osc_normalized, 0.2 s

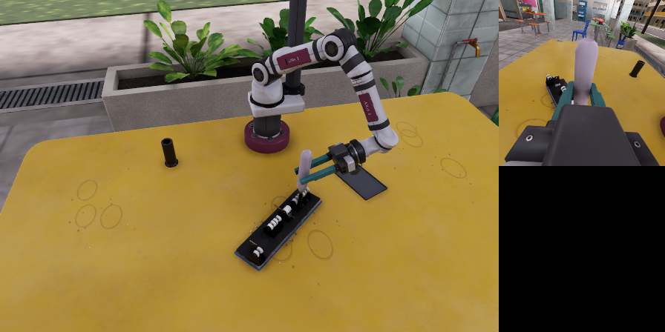R 380 13 169, 8 -95 -29, -100 -9 4, 29. Camera 1053 -237 860, -73 11 -68, 18 98 -2

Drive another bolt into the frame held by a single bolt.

[0.001, -0.002, -0.010, 0.000, 0.000, 0.000, 1.00]
